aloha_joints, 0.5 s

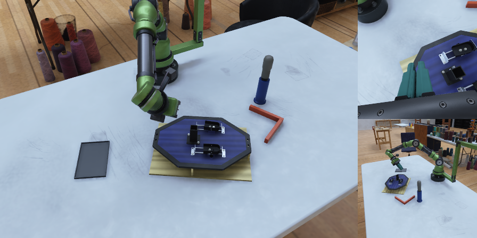R joints 31 47 6 66 -38 133 -28, 383 -148 146, -43 51 -75, 76 65 0, 6. Camera 1015 -469 768, -64 36 -68, 49 87 -1
[0.549, 0.826, 0.099, 1.153, -0.667, 2.329, -0.481, 0.07]

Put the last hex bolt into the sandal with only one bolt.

[0.454, 0.601, 0.161, 1.330, -0.712, 1.975, -0.574, 0.00]
